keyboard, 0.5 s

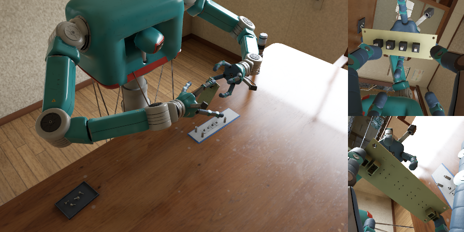R 104 611 760, 69 23 69, -33 94 1, 123, tips 0 -69 123, 85 0 118, 0 68 124, -75 0 122. L 162 600 837, -71 -10 -70, 66 -46 -60, 81, tips 0 48 123, 47 0 123, 0 -47 123, -47 0 123. Base. Camera 816, 0 67 74, 100 -1 0

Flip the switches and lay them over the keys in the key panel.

R> d6 f46 w29 k23 q2 j18 x15 L> d26 r35 w99 i24 q1 l6 z45 thumb 0 17 0 index 18 0 0 middle 0 -18 0 ring -18 0 0
